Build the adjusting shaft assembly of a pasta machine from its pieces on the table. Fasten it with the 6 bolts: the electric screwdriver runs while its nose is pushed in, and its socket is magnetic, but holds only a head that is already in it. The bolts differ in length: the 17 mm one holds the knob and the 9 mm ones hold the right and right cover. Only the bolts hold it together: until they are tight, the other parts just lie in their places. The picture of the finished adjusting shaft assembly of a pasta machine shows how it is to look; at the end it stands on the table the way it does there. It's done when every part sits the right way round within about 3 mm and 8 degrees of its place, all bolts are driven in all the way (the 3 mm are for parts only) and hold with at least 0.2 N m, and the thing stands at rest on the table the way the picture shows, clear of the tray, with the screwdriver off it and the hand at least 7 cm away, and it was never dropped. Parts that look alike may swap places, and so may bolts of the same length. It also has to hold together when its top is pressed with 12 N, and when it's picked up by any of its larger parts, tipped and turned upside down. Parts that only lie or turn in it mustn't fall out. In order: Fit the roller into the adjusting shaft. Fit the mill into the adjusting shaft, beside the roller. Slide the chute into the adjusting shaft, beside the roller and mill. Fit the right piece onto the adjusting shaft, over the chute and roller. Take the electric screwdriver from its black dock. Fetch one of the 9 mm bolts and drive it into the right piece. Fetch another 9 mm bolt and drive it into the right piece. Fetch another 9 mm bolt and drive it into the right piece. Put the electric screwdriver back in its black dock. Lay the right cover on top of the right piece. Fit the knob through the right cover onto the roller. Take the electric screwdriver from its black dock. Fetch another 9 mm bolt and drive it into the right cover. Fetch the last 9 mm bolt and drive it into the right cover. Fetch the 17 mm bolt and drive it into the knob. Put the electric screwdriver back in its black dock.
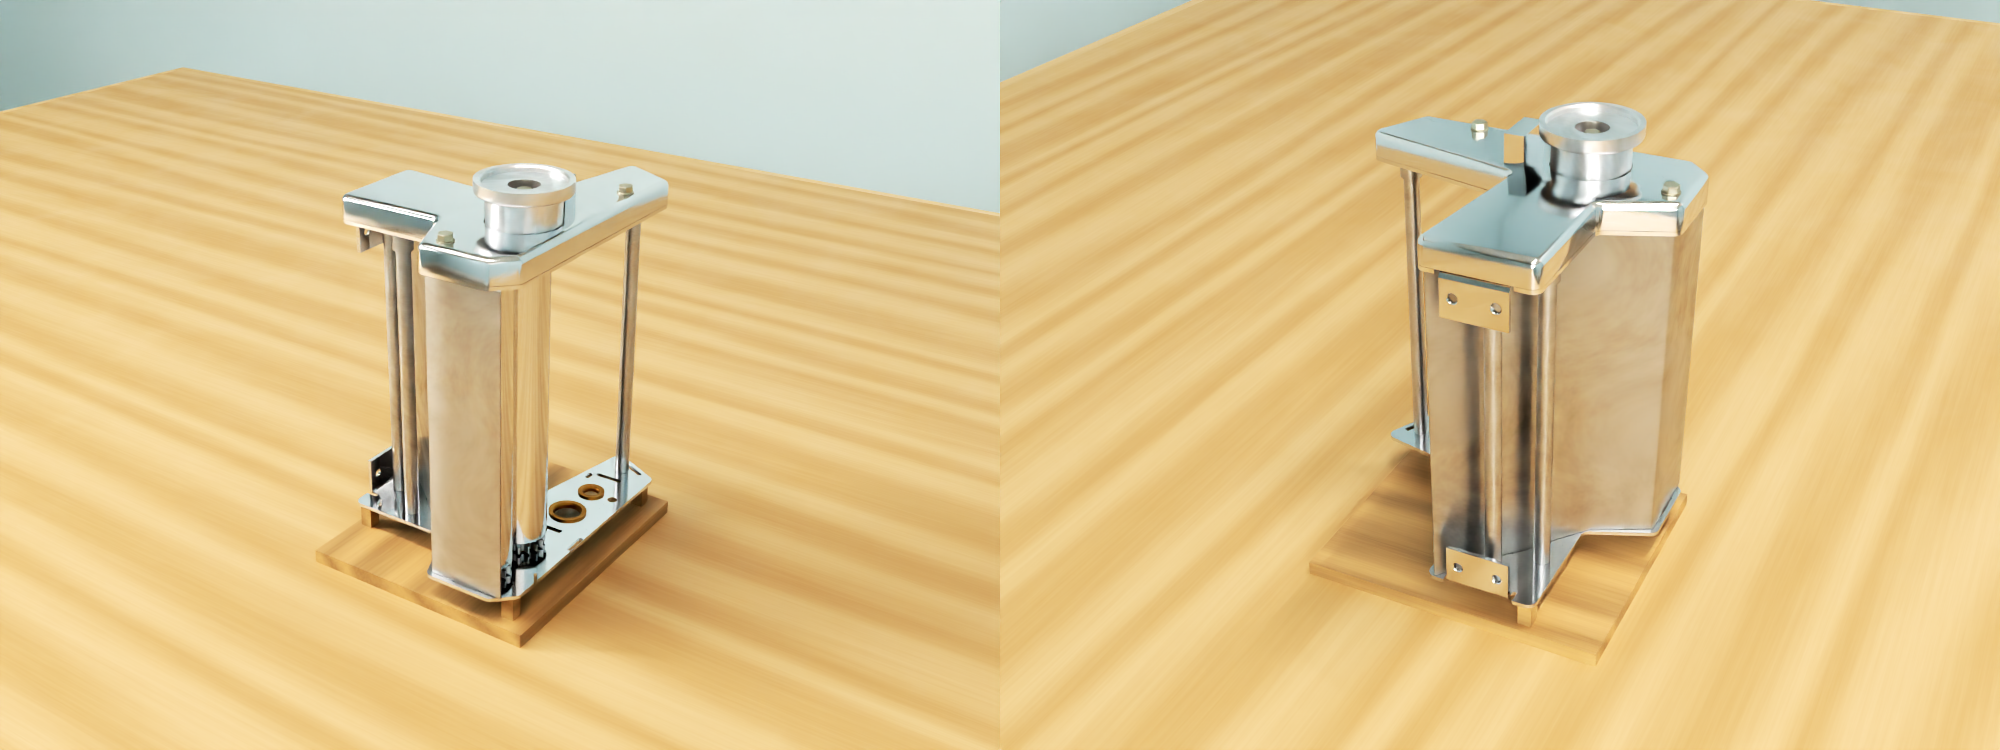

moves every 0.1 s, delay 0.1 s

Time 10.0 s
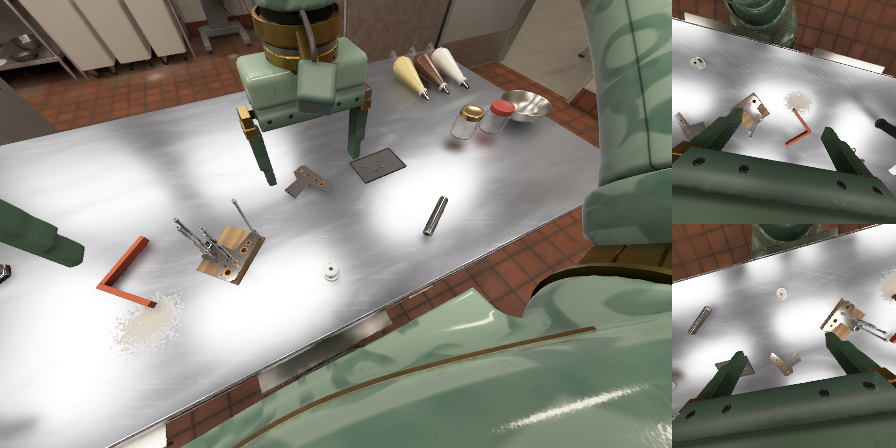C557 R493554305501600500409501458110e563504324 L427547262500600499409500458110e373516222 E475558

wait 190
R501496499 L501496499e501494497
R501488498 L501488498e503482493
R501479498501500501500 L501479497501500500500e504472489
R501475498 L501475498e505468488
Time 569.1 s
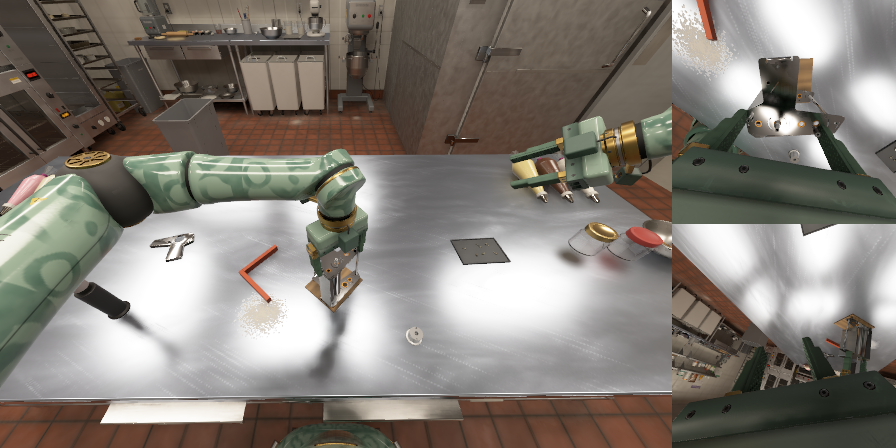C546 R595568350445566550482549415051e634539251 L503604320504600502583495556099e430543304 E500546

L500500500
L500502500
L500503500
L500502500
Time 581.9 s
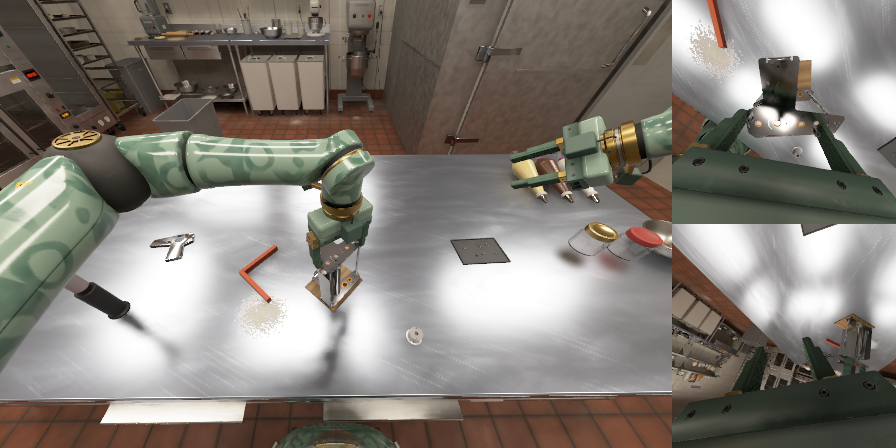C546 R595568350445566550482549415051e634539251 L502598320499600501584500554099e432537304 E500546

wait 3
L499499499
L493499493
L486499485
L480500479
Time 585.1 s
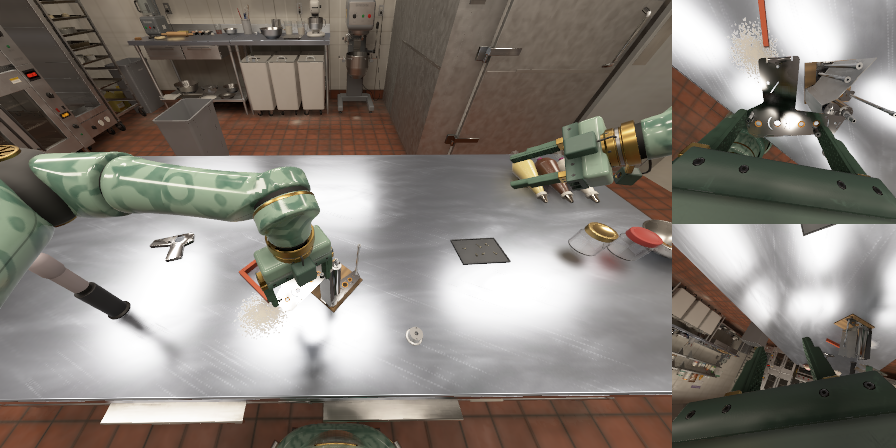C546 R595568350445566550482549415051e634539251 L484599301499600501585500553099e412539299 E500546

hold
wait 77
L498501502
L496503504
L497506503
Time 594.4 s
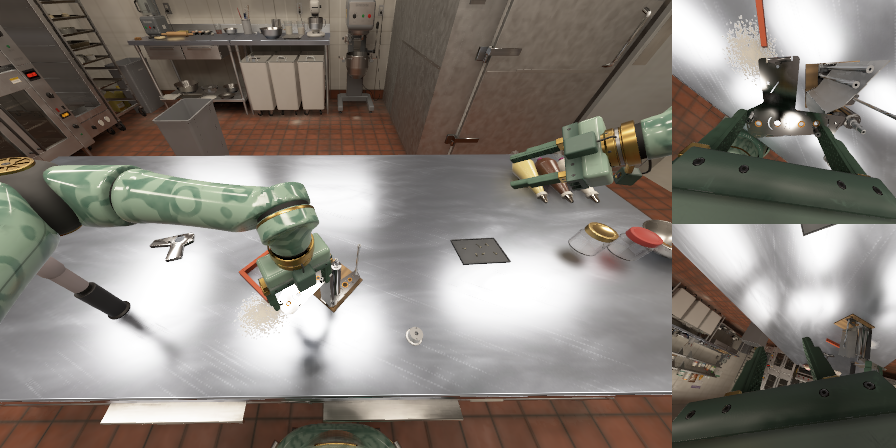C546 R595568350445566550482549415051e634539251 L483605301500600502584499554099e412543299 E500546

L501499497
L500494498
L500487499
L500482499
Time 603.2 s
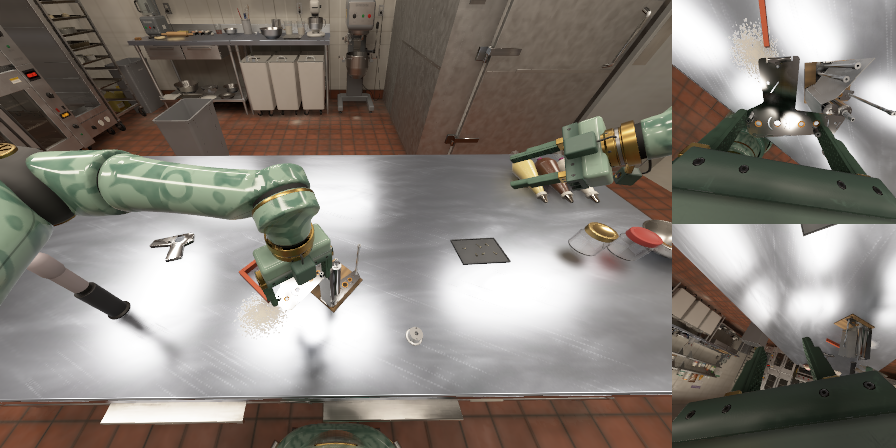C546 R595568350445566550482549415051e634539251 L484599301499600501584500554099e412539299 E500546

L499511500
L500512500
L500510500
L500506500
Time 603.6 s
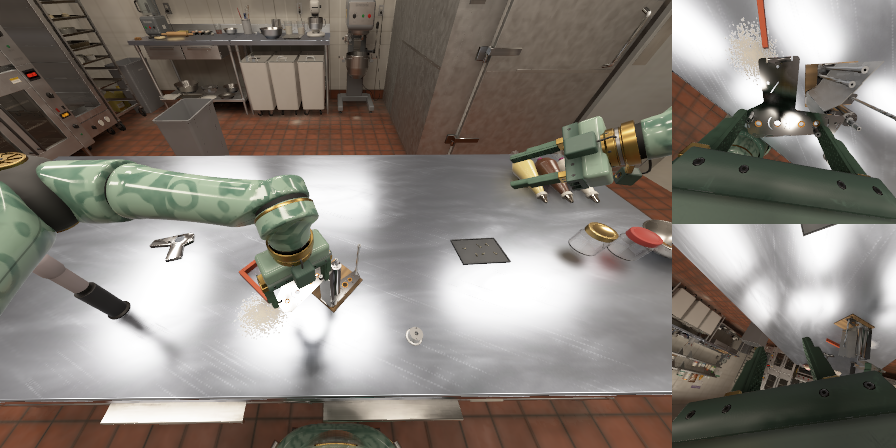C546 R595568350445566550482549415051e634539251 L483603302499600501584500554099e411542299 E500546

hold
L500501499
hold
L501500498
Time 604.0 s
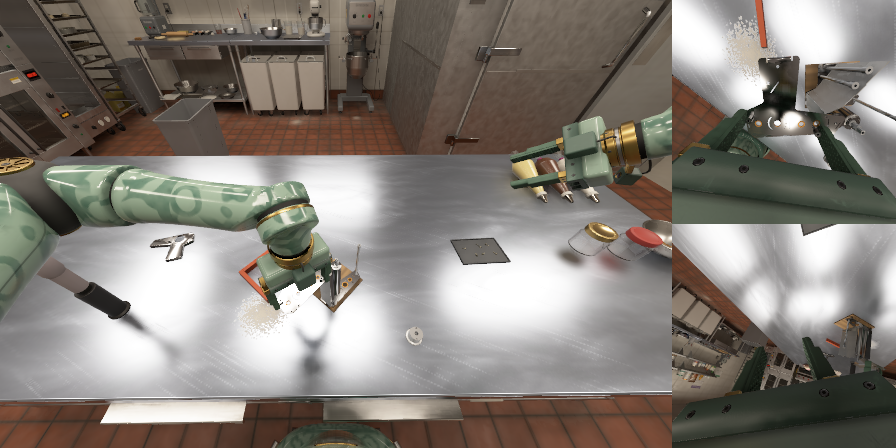C546 R595568350445566550482549415051e634539251 L483605302500600502584499554099e411543299 E500546

L501500497
L501500496
L501500497
L501500497
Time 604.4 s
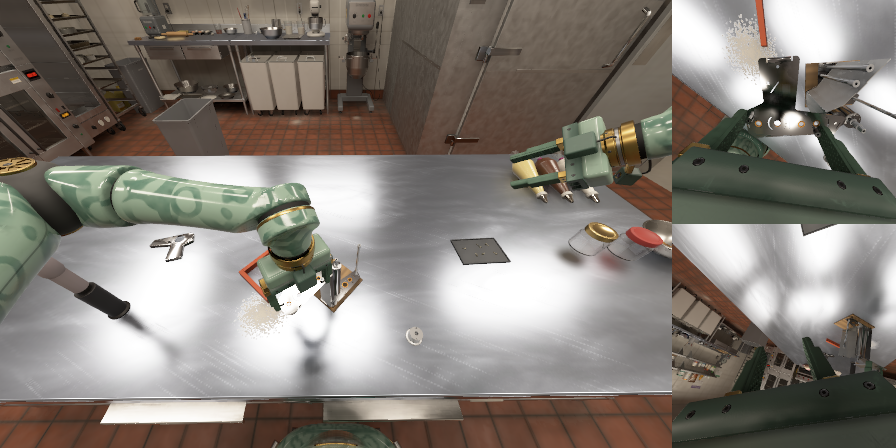C546 R595568350445566550482549415051e634539251 L484605301500600502584499554099e412543299 E500546

L501497498
L500491499
L500485500
L499482499
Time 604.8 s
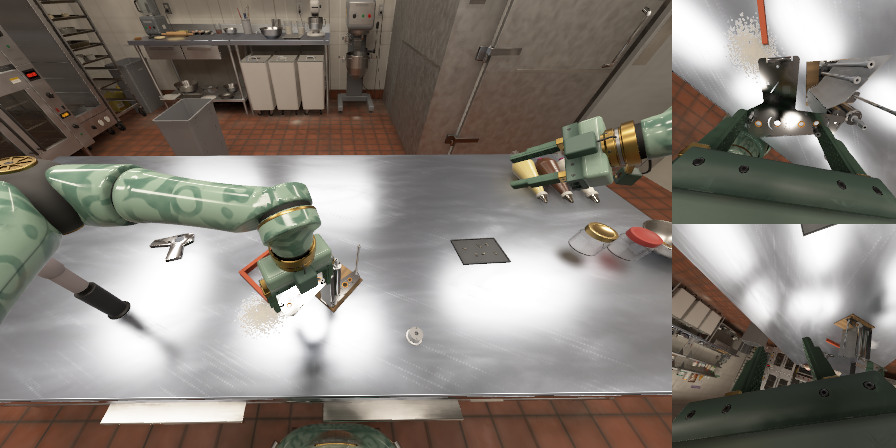C546 R595568350445566550482549415051e634539251 L484604301499600501584500554099e412542299 E500546

L499485499
L500492499
hold
hold
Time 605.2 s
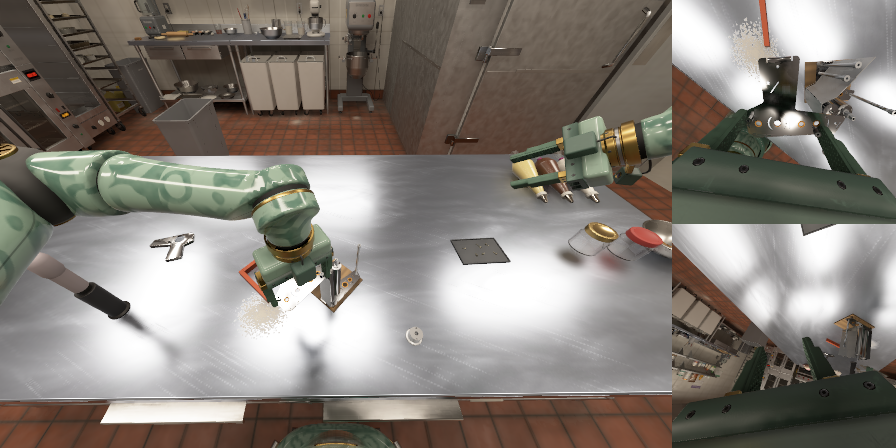C546 R595568350445566550482549415051e634539251 L484599300499600501585500553099e412539299 E500546

hold
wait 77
L501499501
L507498507
L514498515
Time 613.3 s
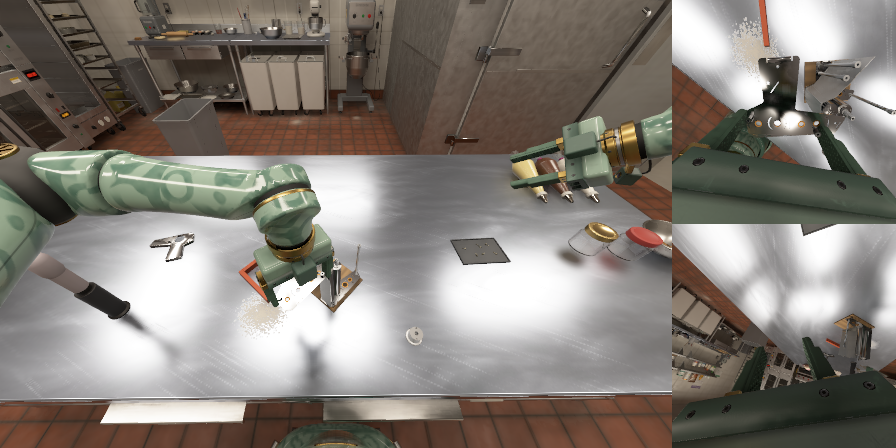C546 R595568350445566550482549415051e634539251 L484599301499600501584500554099e412539300 E500546

L522498522
L527499527
L529498529501501500500
L527498528
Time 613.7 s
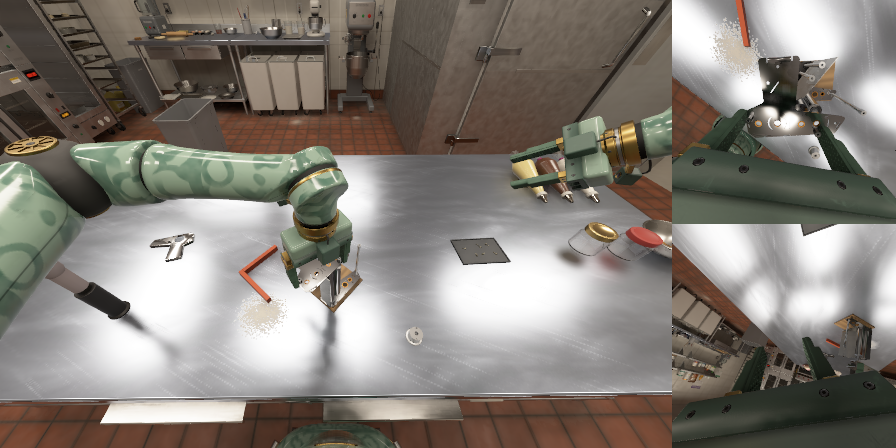C546 R595568350445567550482549415051e634539251 L494598311499600501585501553099e421538302 E500546

L522498523
L516498517
L508498509
hold
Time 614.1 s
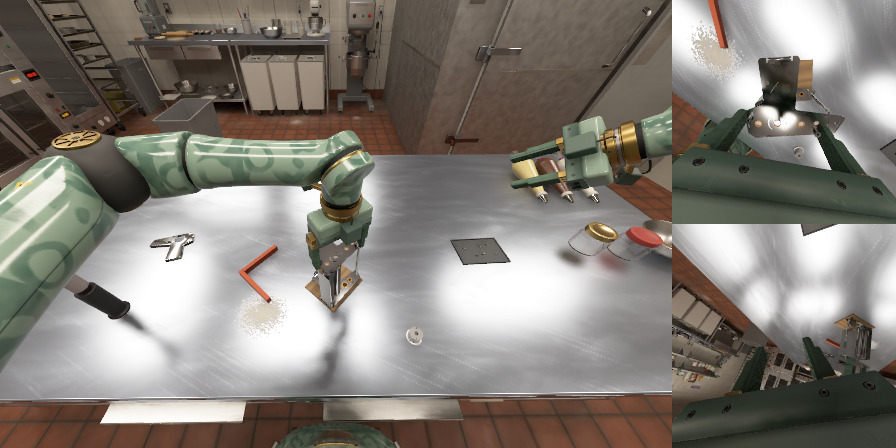C546 R595568350445567550482549415051e634539251 L503598320499600501585500553099e432537304 E500546

hold
hold
hold
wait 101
L498499497
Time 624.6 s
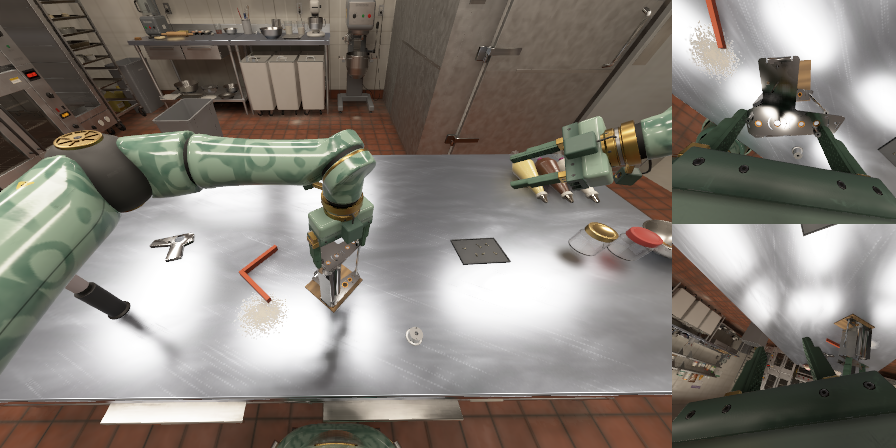C546 R595568350445566550482549415051e634539251 L503598320499600502585500553099e432537304 E500546

L491499491
L483499485
L478499479
L476500476
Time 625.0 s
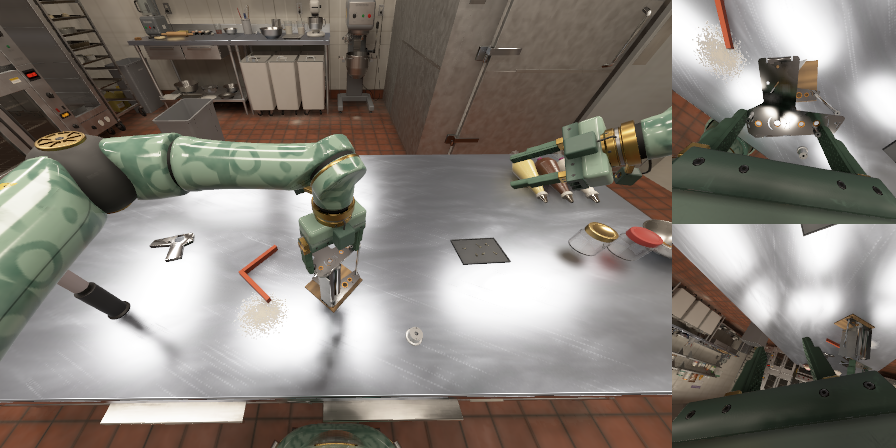C546 R595568350445566550482549415051e634539251 L498598316500600502585499553099e428537303 E500546

L476500475
L476501476
L476502477
L479504480
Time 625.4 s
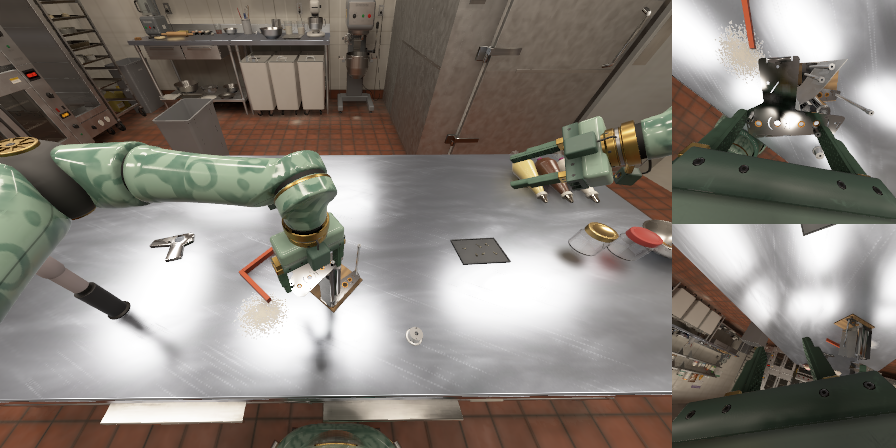C546 R595568350445566550482549415051e634539251 L488598306500600502585499553099e417538301 E500546

L488508488
L496512495
L499514499
L500513500
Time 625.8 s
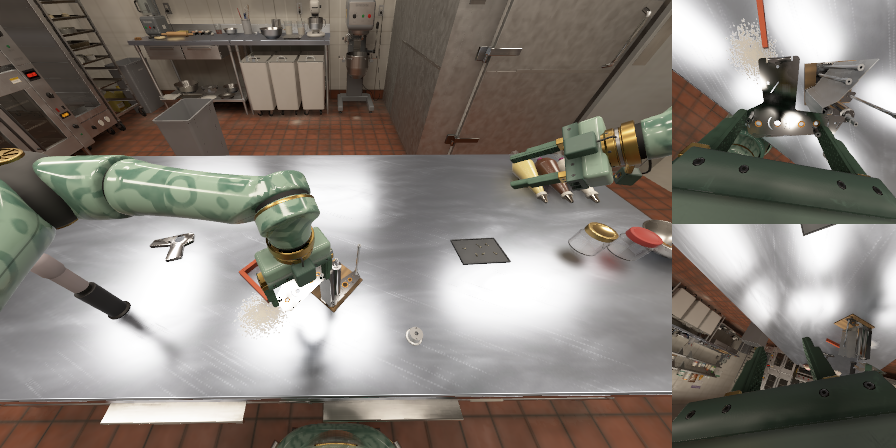C546 R595568350445566550482549415051e634539251 L484601301499600501585500553099e412540299 E500546

L499509499
L499504499
L500501500
hold
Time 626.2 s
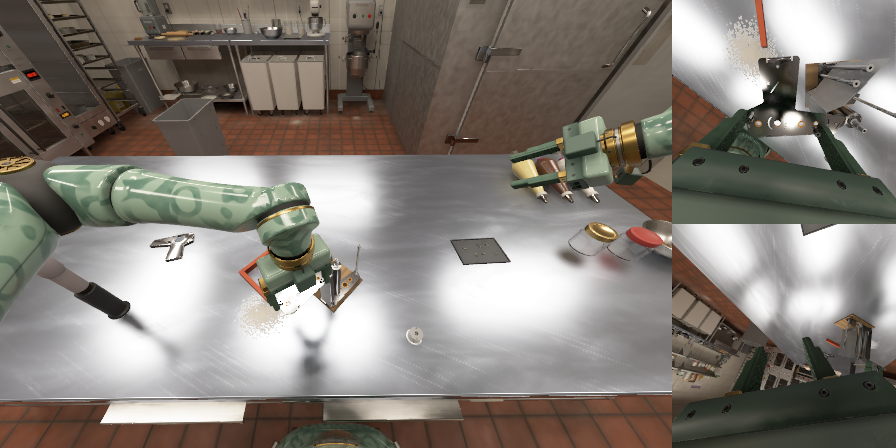C546 R595568350445566550482549415051e634539251 L483605301499600502585500553099e412542299 E500546

L501500499
L501500498
hold
L500500498
L500500498
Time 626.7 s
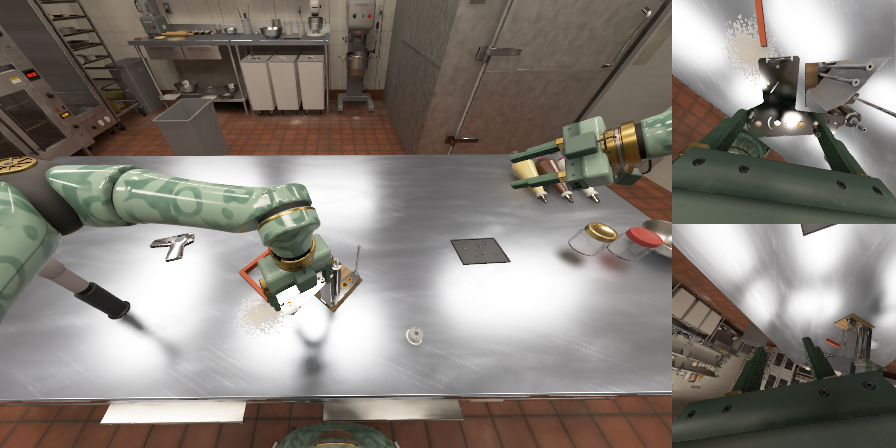C546 R595568350445566550482549415051e634539251 L484605301499600502585499553099e412543299 E500546

L500498498
L500491498
L500484499
L500482500
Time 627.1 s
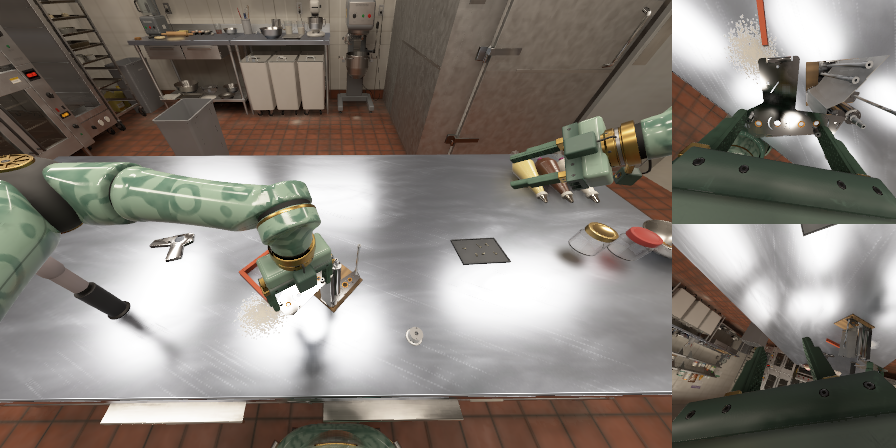C546 R595568350445566550482549415051e634539251 L484603301499600501585500553099e412542299 E500546

L499485500
L499491500
hold
hold
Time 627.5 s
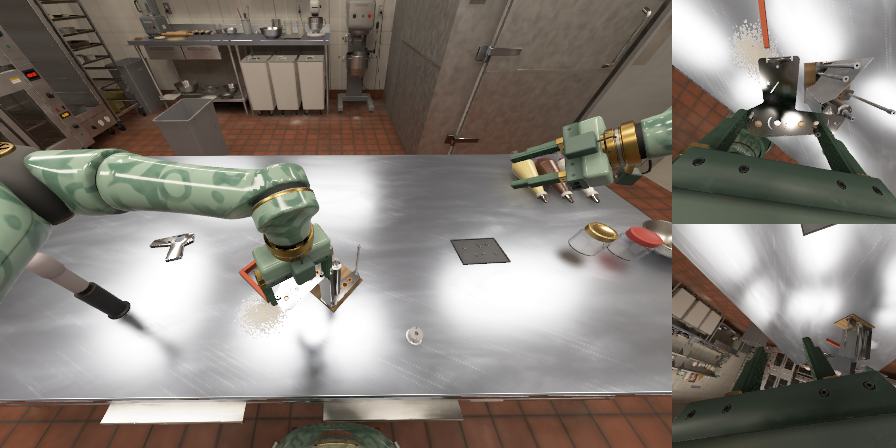C546 R595568350445566550482549415051e634539251 L484598301499600501585500553099e412538299 E500546

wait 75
L499501501
L499504503
L499508502
L499510501
L500510500
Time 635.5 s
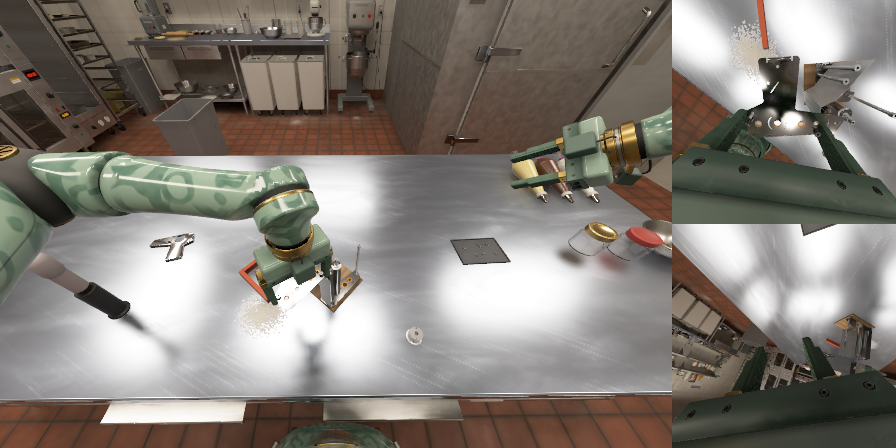C546 R595568350445566550482549415051e634539251 L483600302499600501585500553099e412539299 E500546

L500510500
L500508499
L500505499
hold
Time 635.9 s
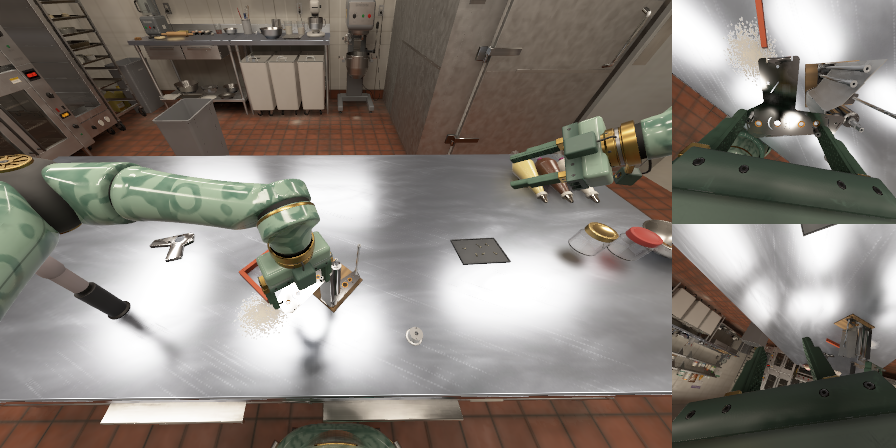C546 R595568350445566550482549415051e634539251 L483605302499600501585500553099e412542299 E500546

hold
hold
L501499499
L501500498
L501500498
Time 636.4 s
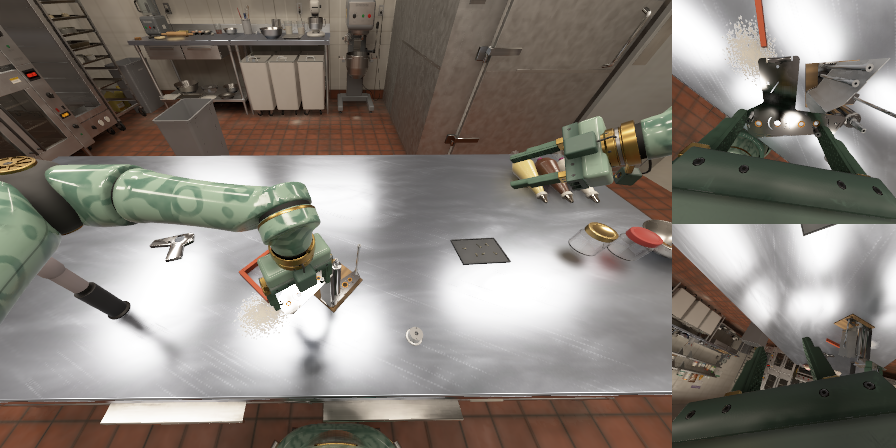C546 R595568350445566550482549415051e634539251 L484605301499600502585500553099e412542299 E500546

L501500497
hold
L500494498
L500486499
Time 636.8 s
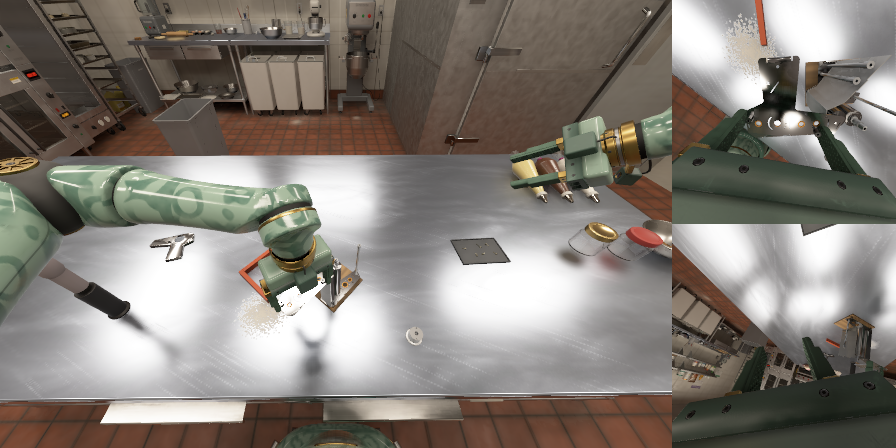C546 R595568350445566550482549415051e634539251 L484605301499600502585499553099e412543299 E500546

L501482500
L501482499
L500488499
hold
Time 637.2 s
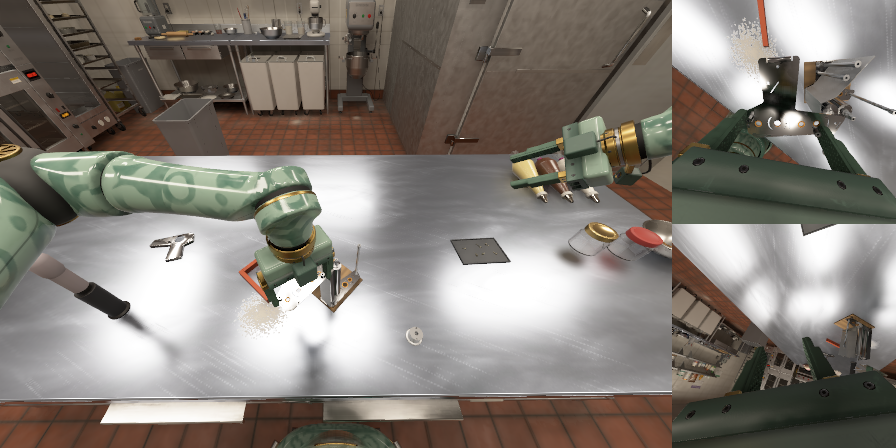C546 R595568350445566550482549415051e634539251 L484598301499600502585500553099e412539300 E500546

hold
hold
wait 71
L499501500
L499505502
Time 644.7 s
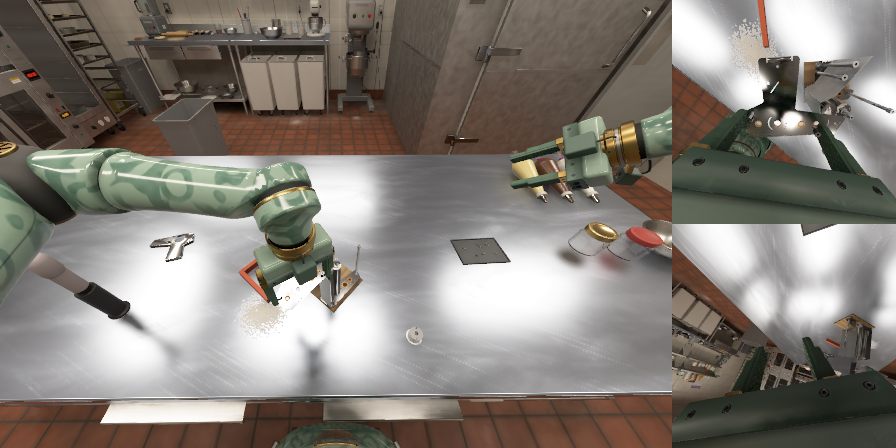C546 R595568350445566550482549415051e634539251 L484598301499600501585500553099e412538300 E500546

L499508502
L499510501
L499511500
L499512499
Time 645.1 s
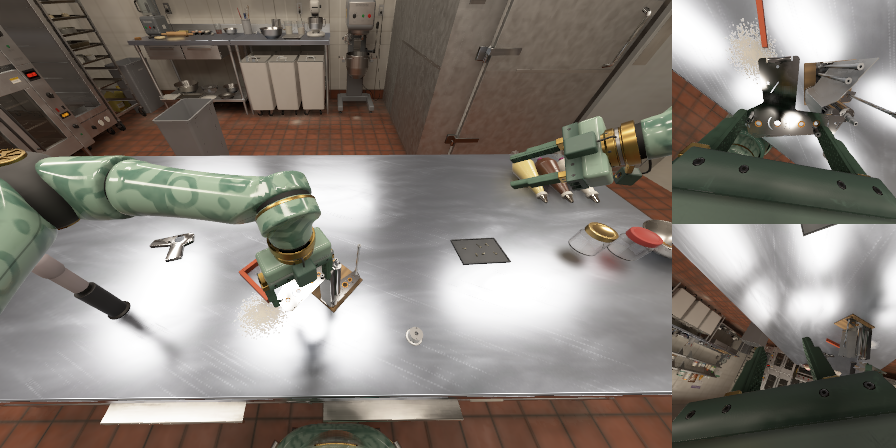C546 R595568350445566550482549415051e634539251 L484602301499600501585500553099e412540299 E500546

L499509499
L499505500
hold
hold
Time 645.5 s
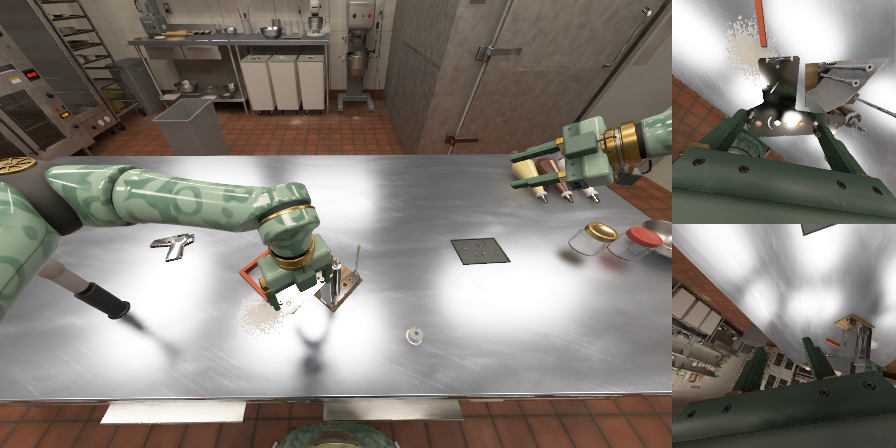C546 R595568350445566550482549415051e634539251 L484605301499600502585500553099e412543299 E500546

L500500499
L501500498
hold
L501500497
hold
L501500498
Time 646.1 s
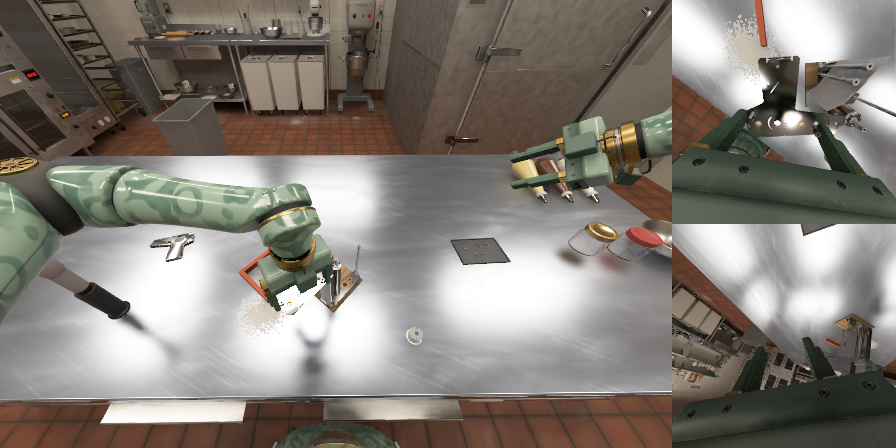C546 R595568350445566550482549415051e634539251 L484605301499600502585499553099e412543299 E500546

L500495499
L500489499
L500484500
L500482500
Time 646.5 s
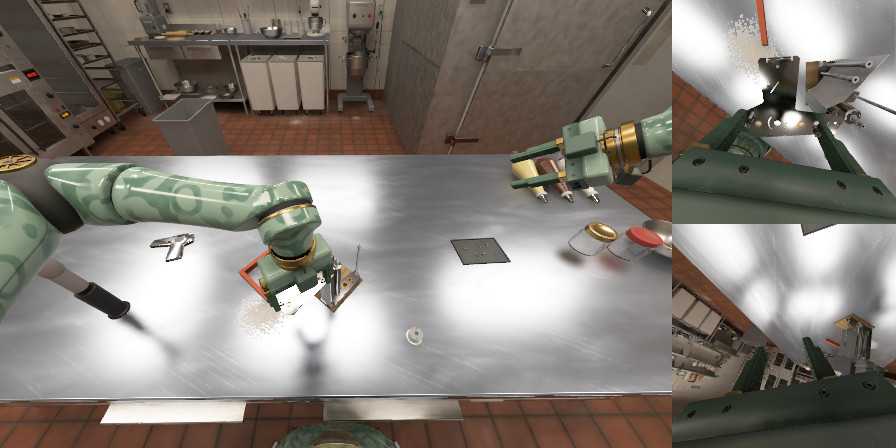C546 R595568350445566550482549415051e634539251 L484603301499600501585500553099e412542299 E500546

L500487500
L500494500
hold
hold
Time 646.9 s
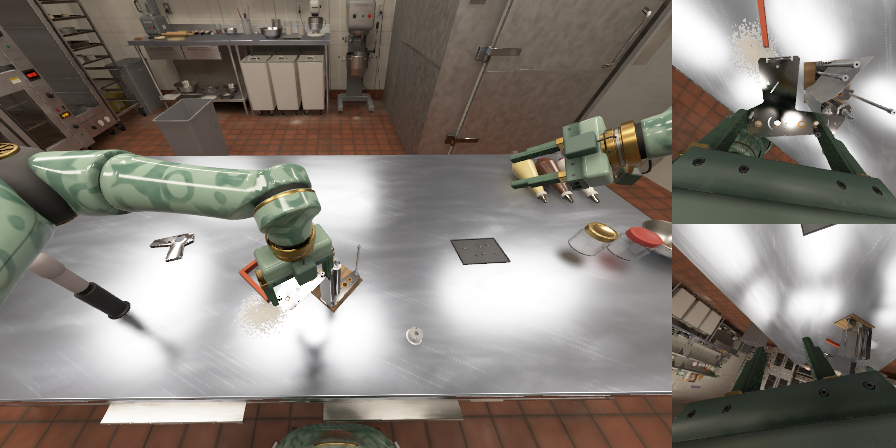C546 R595568350445566550482549415051e634539251 L484599301499600502585500553099e412539300 E500546

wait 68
L501499501
L506498506
L513497513
L520498521
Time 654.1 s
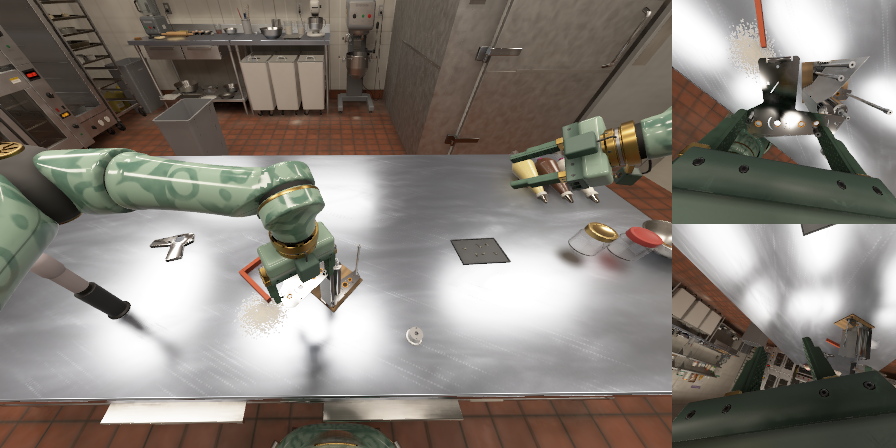C546 R595568350445567550482549415051e634539251 L486598303499600501585500553099e414539300 E500546

L525499527
L528498529
L528497529
L523498524
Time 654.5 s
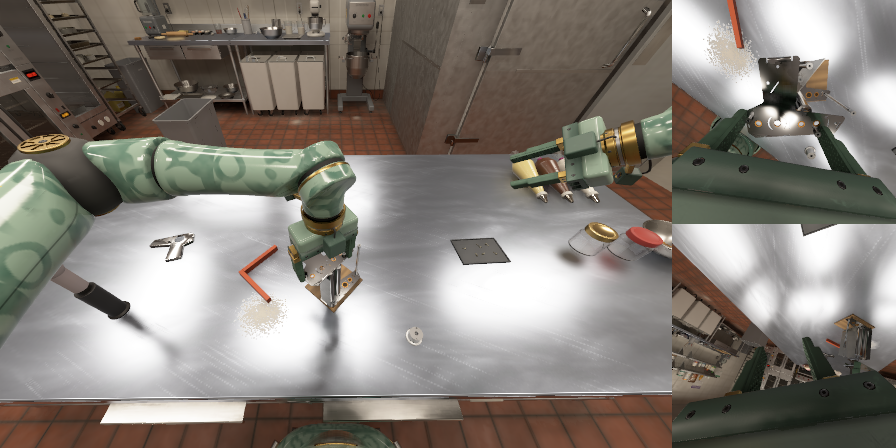C546 R595568350445567550482549415051e634539251 L495598312499600501585501553099e424538303 E500546

L516499517
L508499509
hold
hold
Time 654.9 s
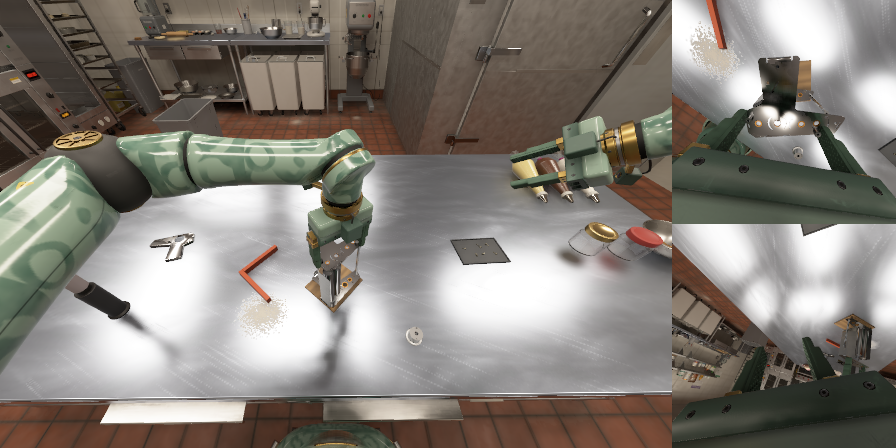C546 R595568350445567550482549415051e634539251 L503598320499600501585500553099e432537304 E500546

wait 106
L500500499
L500502499499499500500
L500504499499499499500
L500505500
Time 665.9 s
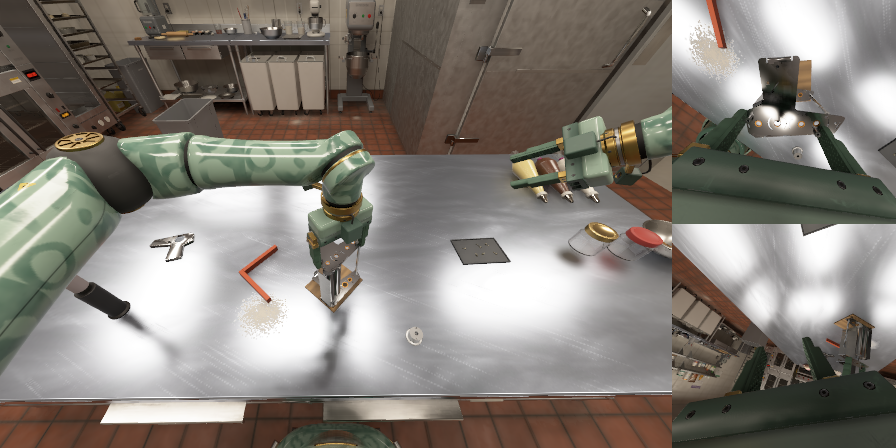C546 R595568350445566550482549415051e634539251 L503598320499600501584500553099e432538304 E500546

L500505500
L500504500
L500502500
L500501499501500502500
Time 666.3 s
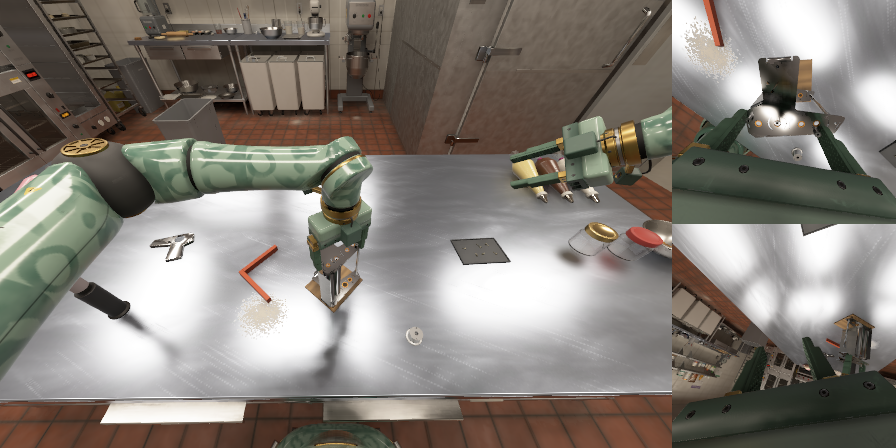C546 R595568350445566550482549415051e634539251 L503600320500600500584500554099e432539304 E500546

L500500499503500503500
L500499499504500504500
L499500499503500504500
L500501499503500504500
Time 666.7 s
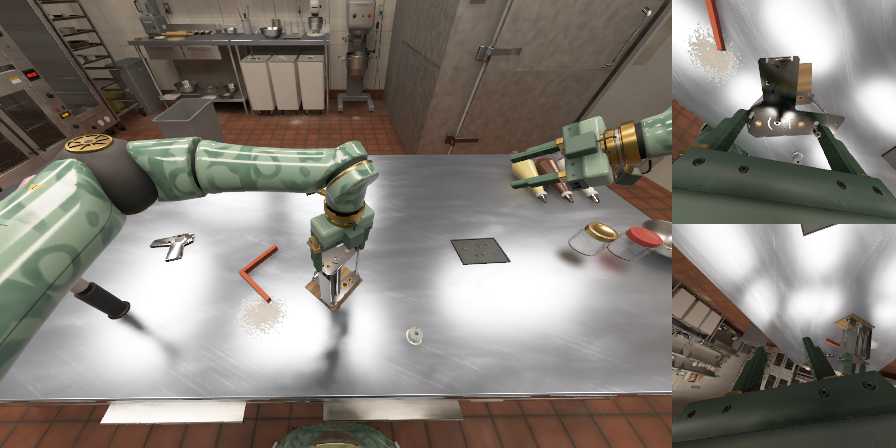C546 R595568350445566550482549415051e634539251 L503601320496600504584501554099e434538304 E500546

L501501499503500503500
hold
hold
hold
